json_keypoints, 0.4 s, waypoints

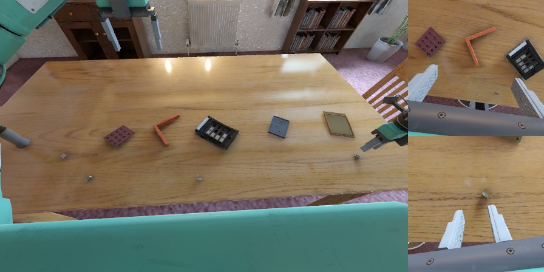R 394 -627 91, 1 0 -100, 18 -98 0, 36. L 613 160 364, 0 0 -100, 0 -100 0, 110. Base. Head -3 54. Camera 127 -6 576, 58 -3 -81, -5 -100 0
{"right": {"points": [393.1, -626.9, 211.3, 388.8, -599.3, 91.3, 398.7, -654.1, 91.3]}, "left": {"points": [613.6, 160.0, 483.5, 613.4, 95.0, 363.5, 613.5, 225.0, 363.6]}, "base": [0.0, 0.0, 0.000], "head": [-0.054, 0.944]}

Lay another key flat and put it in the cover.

{"right": {"points": [386.1, -646.7, 201.3, 380.8, -619.1, 81.3, 392.6, -673.6, 81.3]}, "left": {"points": [614.2, 161.0, 483.6, 614.0, 96.0, 363.6, 614.1, 226.0, 363.6]}, "base": [0.0, -0.3, 0.001]}
